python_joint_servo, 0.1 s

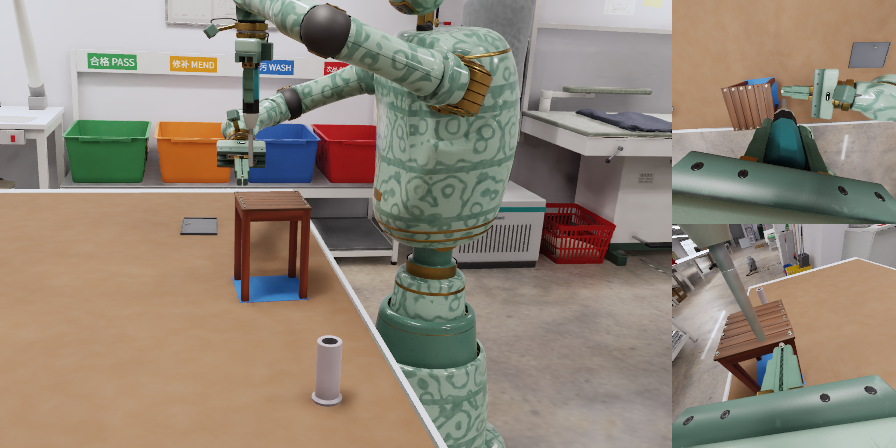R joints 70 34 -81 98 -75 36 -62, 477 39 216, 5 91 -40, 100 -5 0, 2. L joints 115 18 -86 89 -116 125 12, 462 48 400, -1 0 -100, -29 -96 0, 34. Torso joints 332. Base. Camera 621 1620 588, -21 -94 -28, -98 21 5
right.servo_j([1.224, 0.597, -1.420, 1.709, -1.301, 0.622, -1.086])
right.gripper.move(0.002)
left.servo_j([2.015, 0.310, -1.494, 1.547, -2.023, 2.187, 0.214])
left.gripper.move(0.034)
torso.move(0.332)
base.move(0.000, 0.000, 0.000)

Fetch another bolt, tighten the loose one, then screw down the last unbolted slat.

right.servo_j([1.135, 0.615, -1.321, 1.641, -1.181, 0.751, -1.361])
right.gripper.move(0.000)
left.servo_j([2.036, 0.251, -1.520, 1.446, -2.007, 2.165, 0.049])
left.gripper.move(0.000)
